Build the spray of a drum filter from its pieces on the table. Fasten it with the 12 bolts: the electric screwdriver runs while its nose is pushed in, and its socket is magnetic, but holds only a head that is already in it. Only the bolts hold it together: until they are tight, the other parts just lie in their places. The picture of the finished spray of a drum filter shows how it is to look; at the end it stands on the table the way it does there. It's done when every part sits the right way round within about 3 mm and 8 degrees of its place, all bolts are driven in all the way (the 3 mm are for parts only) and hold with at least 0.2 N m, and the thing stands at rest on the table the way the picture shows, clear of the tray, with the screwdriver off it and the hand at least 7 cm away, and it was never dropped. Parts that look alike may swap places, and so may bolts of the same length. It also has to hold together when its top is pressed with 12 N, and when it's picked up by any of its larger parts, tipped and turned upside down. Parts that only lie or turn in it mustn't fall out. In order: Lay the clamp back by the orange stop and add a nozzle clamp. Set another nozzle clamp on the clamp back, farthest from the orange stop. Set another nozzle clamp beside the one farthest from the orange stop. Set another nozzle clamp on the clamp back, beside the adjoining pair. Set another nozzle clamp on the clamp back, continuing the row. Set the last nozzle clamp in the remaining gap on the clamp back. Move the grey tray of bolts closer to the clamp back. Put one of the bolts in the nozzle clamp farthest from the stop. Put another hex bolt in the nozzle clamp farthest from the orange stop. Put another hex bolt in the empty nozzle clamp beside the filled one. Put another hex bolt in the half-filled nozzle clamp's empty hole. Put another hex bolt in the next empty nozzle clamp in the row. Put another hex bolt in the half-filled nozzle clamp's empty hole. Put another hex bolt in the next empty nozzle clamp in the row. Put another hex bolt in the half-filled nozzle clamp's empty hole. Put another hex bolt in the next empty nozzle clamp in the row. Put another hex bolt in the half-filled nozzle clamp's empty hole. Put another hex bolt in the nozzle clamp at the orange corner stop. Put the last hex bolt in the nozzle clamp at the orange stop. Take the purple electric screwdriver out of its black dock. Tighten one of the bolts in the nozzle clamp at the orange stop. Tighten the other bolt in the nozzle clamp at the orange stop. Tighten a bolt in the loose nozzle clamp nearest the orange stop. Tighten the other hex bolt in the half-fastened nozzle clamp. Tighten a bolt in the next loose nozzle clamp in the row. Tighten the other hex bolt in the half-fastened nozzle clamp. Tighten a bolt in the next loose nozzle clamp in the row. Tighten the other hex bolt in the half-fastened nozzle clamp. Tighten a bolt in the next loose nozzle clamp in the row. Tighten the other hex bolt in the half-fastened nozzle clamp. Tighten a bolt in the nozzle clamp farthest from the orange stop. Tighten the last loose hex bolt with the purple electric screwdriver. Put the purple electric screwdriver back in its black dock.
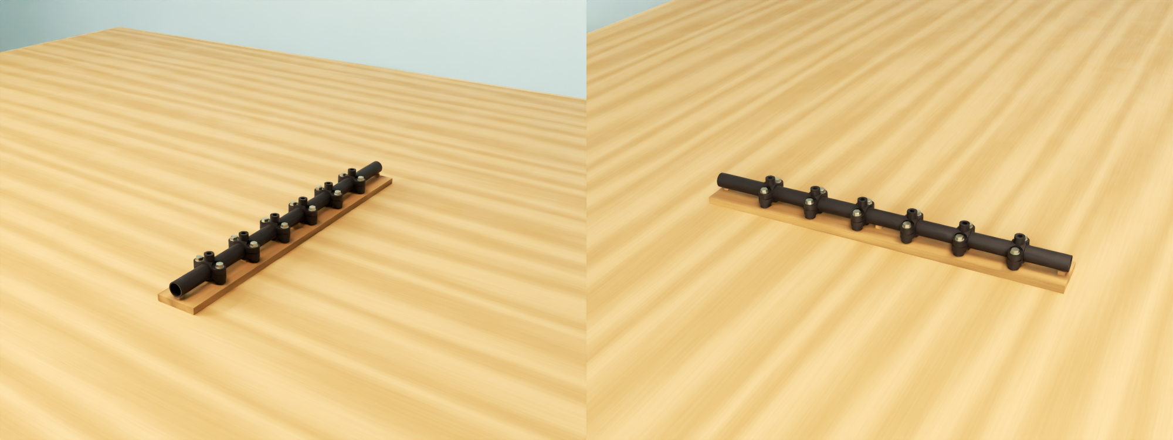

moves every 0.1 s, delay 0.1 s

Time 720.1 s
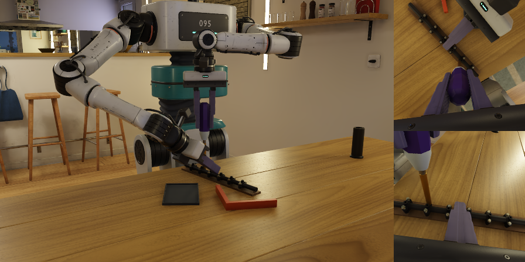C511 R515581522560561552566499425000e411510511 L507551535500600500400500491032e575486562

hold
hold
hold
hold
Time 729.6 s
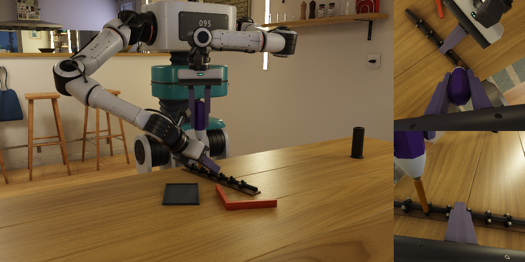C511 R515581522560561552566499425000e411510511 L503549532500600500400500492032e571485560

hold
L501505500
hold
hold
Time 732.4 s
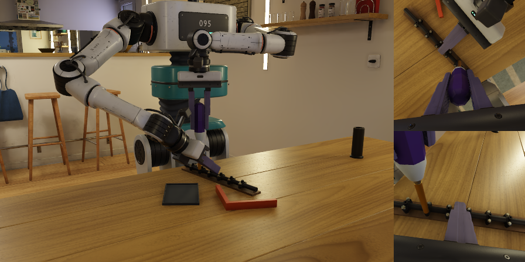C511 R515581522560561552566499425000e411510511 L503550532500600500400500491032e571486560

hold
hold
hold
hold
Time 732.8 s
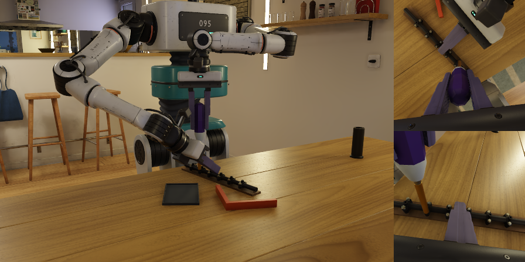C511 R515581522560561552566499425000e411510511 L503550532500600500400500491032e571486560

hold
L500505500
hold
hold
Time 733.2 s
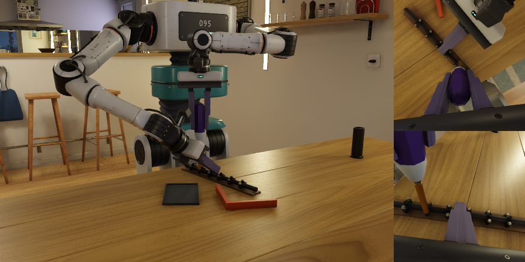C511 R515581522560561552566499425000e411510511 L503551532500600500400500491032e571486560

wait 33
L501503499
L501499500
L501494501
L500489507
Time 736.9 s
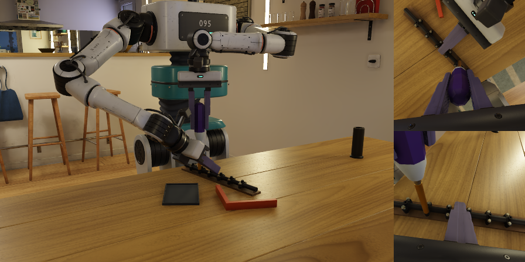C511 R515581522560561552566499425000e411510511 L503550532500600500400500491032e571485560

L499485515
L498490522
L497497524
L497501520
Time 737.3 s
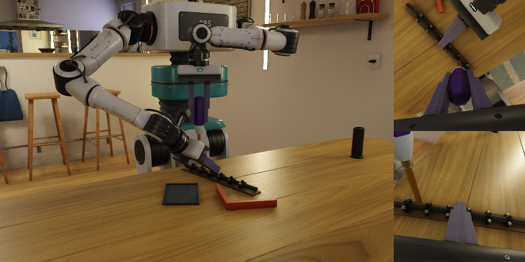C511 R515581522560561552566499425000e411510511 L502546539500600500400500491032e573484561

L498503513
L499503506
L500502502
hold
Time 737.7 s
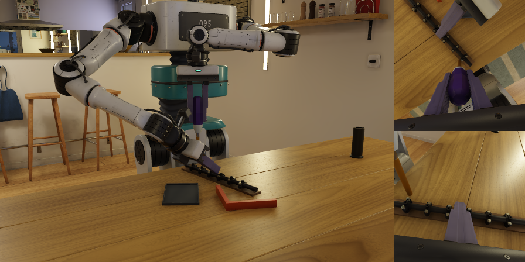C511 R515581522560561552566499425000e411510511 L501547545500600500400500491032e573485561

hold
hold
hold
hold
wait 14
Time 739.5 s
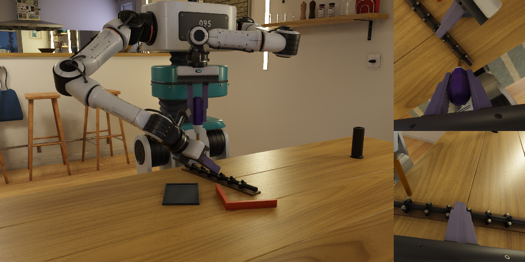C511 R515581522560561552566499425000e411510511 L501547545500600500400500491032e573485561

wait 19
L499499499
L498500498
L497500498
L496500499
L496501499
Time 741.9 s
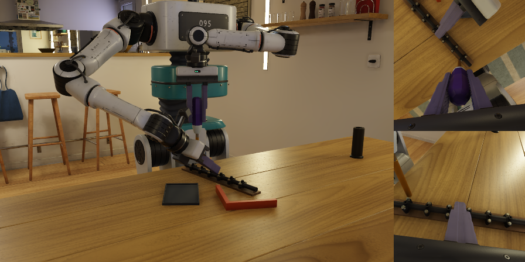C511 R515581522560561552566499425000e411510511 L500547544500600500400500491032e572485561

L498502498
hold
L500501499
L500502500
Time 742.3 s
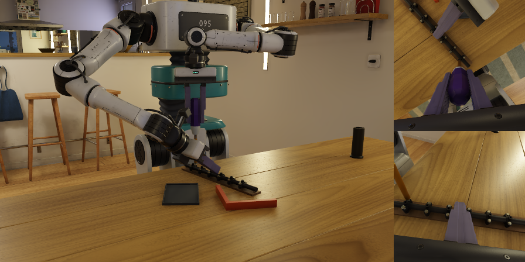C511 R515581522560561552566499425000e411510511 L499548544500600500400500491032e571485561

L500503500
L500505500
L501506499
L501505499
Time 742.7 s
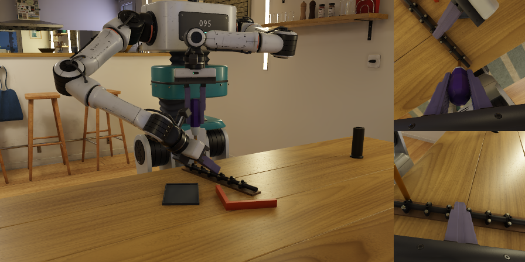C511 R515581522560561552566499425000e411510511 L499549544500600500400500491032e571486561

hold
hold
hold
hold
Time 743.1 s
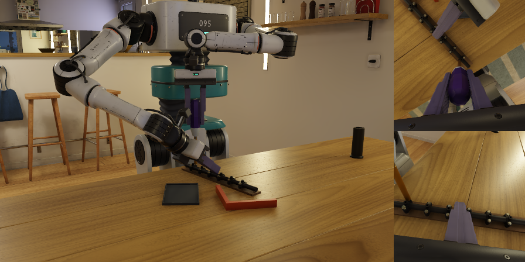C511 R515581522560561552566499425000e411510511 L499549544500600500400500491032e571486561

hold
hold
hold
hold
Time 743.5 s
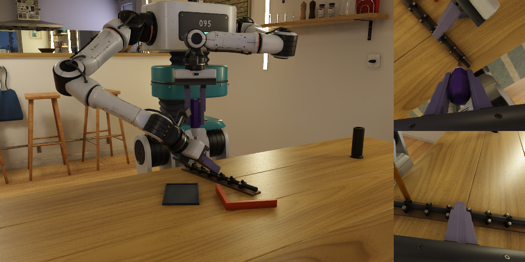C511 R515581522560561552566499425000e411510511 L499549544500600500400500491032e571486561

hold
hold
hold
hold
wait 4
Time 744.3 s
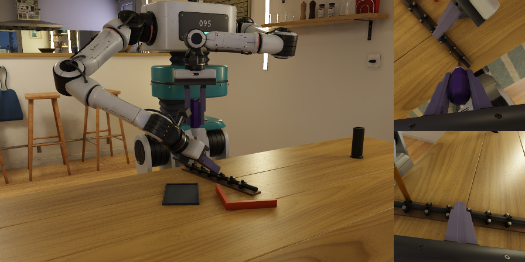C511 R515581522560561552566499425000e411510511 L499549544500600500400500491032e571486561

hold
hold
hold
hold
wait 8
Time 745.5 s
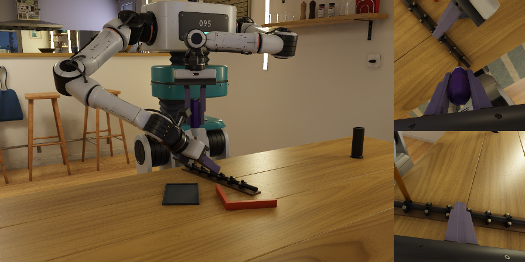C511 R515581522560561552566499425000e411510511 L499549544500600500400500491032e571486561

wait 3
L500503500
L500504500
hold
L501504500
hold
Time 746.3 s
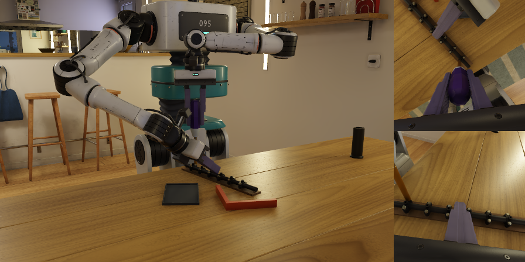C511 R515581522560561552566499425000e411510511 L499550544500600500400500491032e571486561

L501504500
hold
L500504499
hold
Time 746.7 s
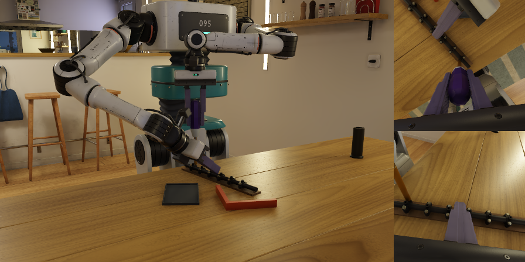C511 R515581522560561552566499425000e411510511 L499550544500600500400500491032e571486561

hold
L501504500
hold
hold
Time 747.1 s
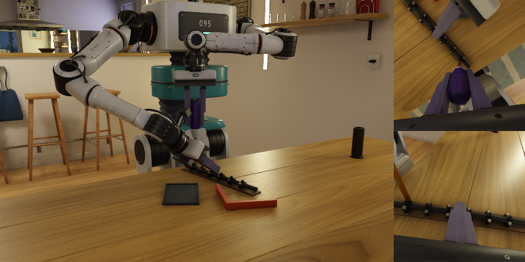C511 R515581522560561552566499425000e411510511 L499550544500600500400500491032e571486561

hold
hold
hold
L500504500
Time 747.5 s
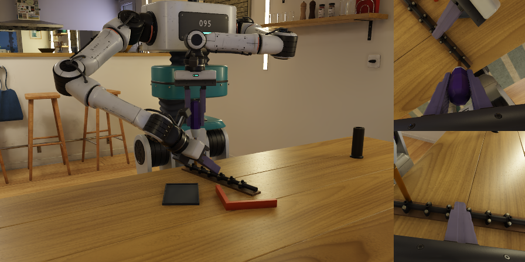C511 R515581522560561552566499425000e411510511 L499550544500600500400500491032e571486561

hold
hold
L501504499
hold
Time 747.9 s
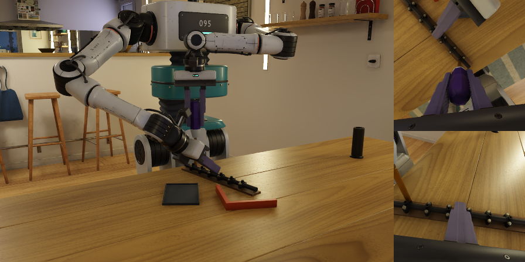C511 R515581522560561552566499425000e411510511 L499550544500600500400500491032e571486561

hold
L500504500
hold
hold
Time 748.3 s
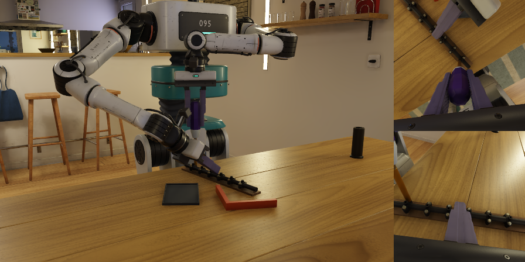C511 R515581522560561552566499425000e411510511 L499551544500600500400500491032e571487561

hold
hold
hold
hold
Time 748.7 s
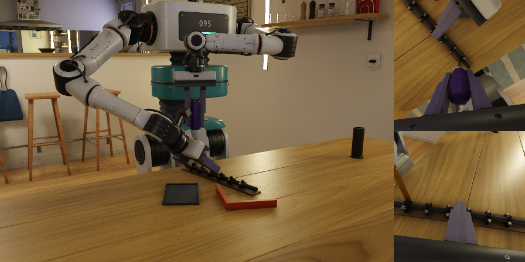C511 R515581522560561552566499425000e411510511 L499551544500600500400500491032e571487561

hold
hold
hold
hold
